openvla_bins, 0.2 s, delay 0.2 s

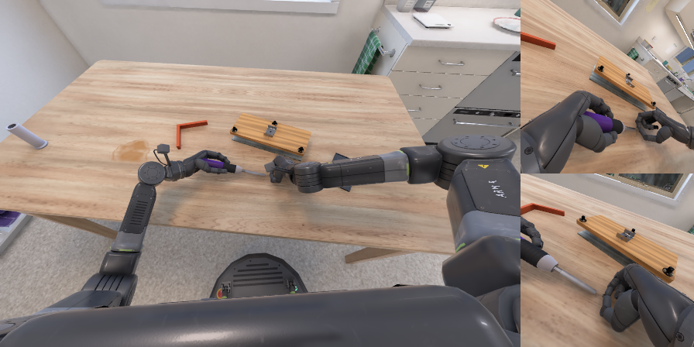R 41 9 661, -38 47 79, 3 -85 52, 0, tips 18 39 106, 19 52 108, 6 43 71, -10 41 63, -21 39 57. L -125 -25 618, 93 29 22, -6 72 -69, 23, tips 15 -26 124, 23 -64 125, 6 -64 125, -11 -43 56, -22 -42 51. Base. Head -3 53. Camera 561, 0 -54 -84

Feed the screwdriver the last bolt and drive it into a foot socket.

128 128 128 128 128 128 0 128 128 128 128 128 128 128 128 128 128 128 128 128 128 128 127 126 124 128 128 128 22 128 128 128 128 128 128 128 128 128 128 128 128 128 128 128 128 128 128 128 128
